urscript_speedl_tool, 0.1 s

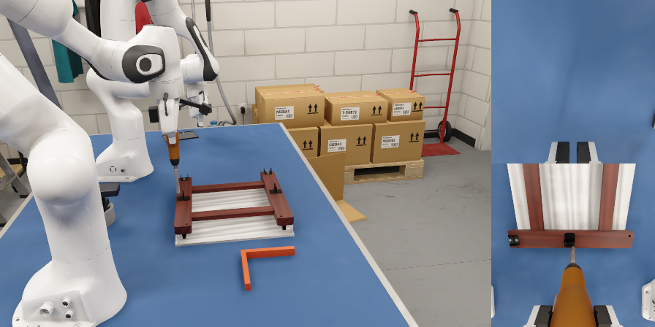R -207 365 1102, 3 100 0, 12 0 -99, 35. L -209 531 1747, 4 93 -37, -34 36 87, 6. Camera 618, -1 38 93, 100 3 0

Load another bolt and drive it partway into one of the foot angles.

speedl(in_tool([0.000, 0.000, 0.000, 0.00, 0.00, 0.00]), a=5) # right
rq_move(255) # right
speedl(in_tool([0.123, 0.176, -0.024, -0.55, -0.07, 0.63]), a=5) # left
rq_move(229) # left
